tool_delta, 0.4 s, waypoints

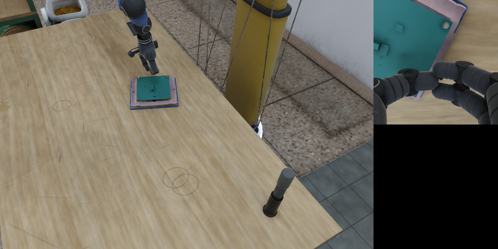R -158 859 1101, 4 98 19, -46 -15 88, 0, tips 0 -8 157, 15 6 159, -15 6 159. Base. Camera 1696, 1 75 66, 100 -1 0

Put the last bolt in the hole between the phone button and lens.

R523423489496502474500t500501499i500499499m500499499 B500500500
